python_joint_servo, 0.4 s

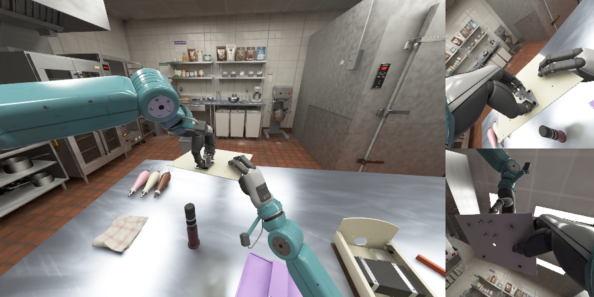R joints 16 15 -13 123 38 4 -27, 544 -142 364, 95 30 4, -7 9 99, 0, tips 14 43 124, 21 57 124, 4 55 125. L joints 125 13 -93 84 88 -60 42, 555 -60 393, 8 -8 -99, -81 58 -12, 30, tips 16 -23 124, 24 -69 125, 4 -69 126. Torso joints 267. Base. Head -13 24. Camera 175 -22 596, 89 -21 -41, -23 -97 0
right.servo_j([0.287, 0.257, -0.231, 2.147, 0.662, 0.065, -0.469])
right.gripper.move(0.000)
right.move_thumb(0.014, 0.043, 0.124)
right.move_index(0.021, 0.057, 0.124)
right.move_middle(0.004, 0.055, 0.125)
left.servo_j([2.182, 0.228, -1.621, 1.459, 1.534, -1.055, 0.726])
left.gripper.move(0.030)
left.move_thumb(0.016, -0.023, 0.124)
left.move_index(0.024, -0.069, 0.125)
left.move_middle(0.004, -0.069, 0.126)
torso.move(0.267)
base.move(0.000, 0.000, 0.000)
head.move(-0.235, 0.421)

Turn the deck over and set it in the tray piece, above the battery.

right.servo_j([0.287, 0.260, -0.232, 2.146, 0.664, 0.063, -0.468])
right.gripper.move(0.005)
right.move_thumb(0.013, 0.040, 0.124)
right.move_index(0.021, 0.061, 0.124)
right.move_middle(0.004, 0.059, 0.125)
left.servo_j([2.184, 0.235, -1.616, 1.470, 1.527, -1.051, 0.732])
left.gripper.move(0.016)
left.move_thumb(0.018, -0.064, 0.107)
left.move_index(0.020, -0.041, 0.114)
left.move_middle(0.005, -0.054, 0.119)
head.move(-0.236, 0.424)
